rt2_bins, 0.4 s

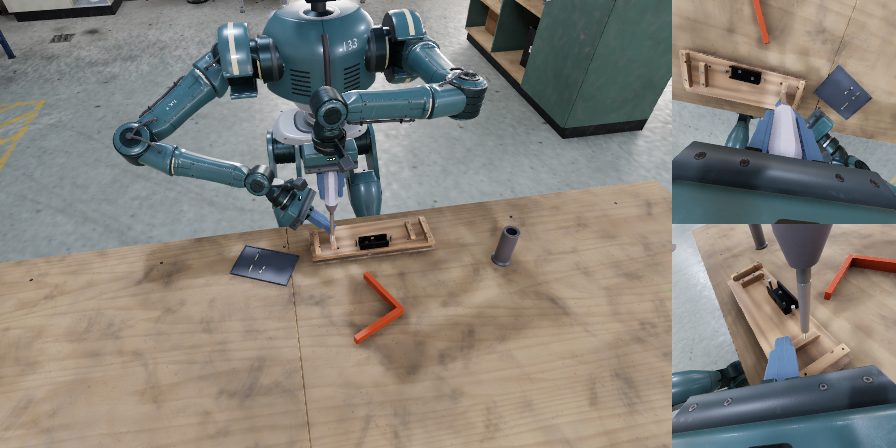R 378 -37 54, 32 75 -58, 92 -39 0, 0. L 413 -35 199, 0 0 -100, 0 -100 0, 29. Base. Camera 1138 -128 819, -70 10 -70, 16 99 -2

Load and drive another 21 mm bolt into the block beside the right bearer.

0 128 128 128 128 128 128 255 128 128 125 128 128 128 254 128 128 128
